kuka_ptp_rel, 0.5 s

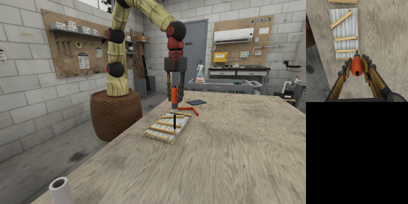R joints 22 14 15 101 -3 50 74, 539 -213 969, 0 -4 -100, 100 -8 1, 33. Torso joints 152. Base. Camera 712 -817 1141, -41 86 -29, 91 42 -3

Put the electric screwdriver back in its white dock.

PTP_REL {A1 0.01, A2 0.16, A3 0.08, A4 -0.05, A5 0.00, A6 -0.19, A7 0.00}
GRIP(0.0)
